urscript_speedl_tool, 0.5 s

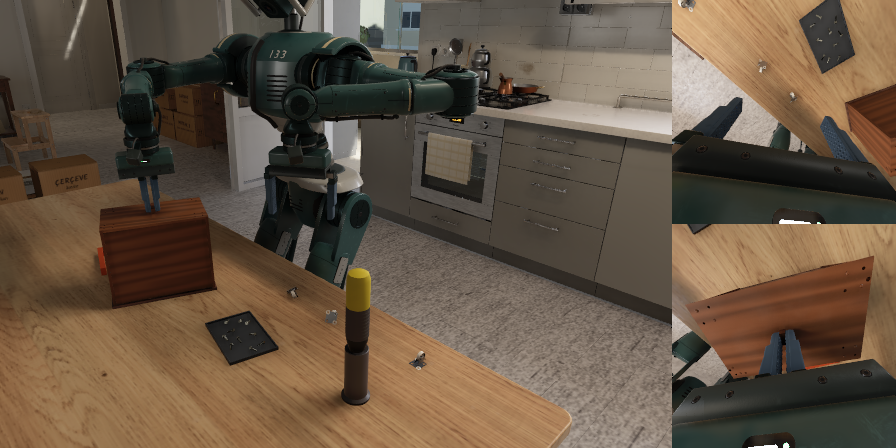R -399 377 1027, 1 100 2, -92 2 -38, 7. L -66 347 924, 0 100 0, -97 0 25, 110. Base. Camera 577, 0 38 93, 100 -1 0

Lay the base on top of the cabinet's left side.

speedl(in_tool([0.000, -0.001, 0.001, 0.01, 0.00, 0.00]), a=5) # right
rq_move(198) # right
speedl(in_tool([0.000, 0.000, 0.000, 0.00, 0.00, 0.00]), a=5) # left
rq_move(0) # left
set_base([0.000, 0.000, 0.000])
